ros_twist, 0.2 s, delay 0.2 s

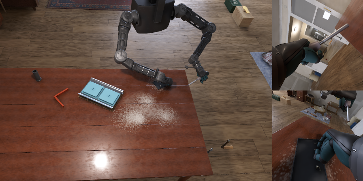R 461 5 9, -27 6 -96, 24 97 0, 3, tips 17 34 106, 18 60 108, 6 43 74, -10 40 66. L 617 278 119, 58 37 -72, -82 28 -51, 0, tips 36 -60 104, 20 -34 73, 5 -33 72, -9 -30 67. Base. Camera 1392 -756 1419, -53 27 -80, 35 93 8

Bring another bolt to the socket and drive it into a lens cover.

right_twist: {linear: {x: -0.003, y: 0.000, z: -0.018}, angular: {x: 0.00, y: 0.00, z: 0.00}}
right_gripper: {position: 0.003}
right_thumb: {thumb_x: 0.000, thumb_y: 0.000, thumb_z: 0.000}
right_index: {index_x: 0.000, index_y: 0.000, index_z: 0.000}
right_middle: {middle_x: 0.000, middle_y: 0.000, middle_z: 0.000}
right_ring: {ring_x: 0.000, ring_y: 0.000, ring_z: 0.000}
left_twist: {linear: {x: 0.000, y: 0.000, z: 0.000}, angular: {x: 0.00, y: 0.00, z: 0.00}}
left_gripper: {position: 0.000}
left_thumb: {thumb_x: 0.000, thumb_y: 0.000, thumb_z: 0.000}
left_index: {index_x: 0.000, index_y: 0.000, index_z: 0.000}
left_middle: {middle_x: 0.000, middle_y: 0.000, middle_z: 0.000}
left_ring: {ring_x: 0.000, ring_y: 0.000, ring_z: 0.000}
cmd_vel: {linear: {x: 0.000, y: 0.000}, angular: {z: 0.00}}
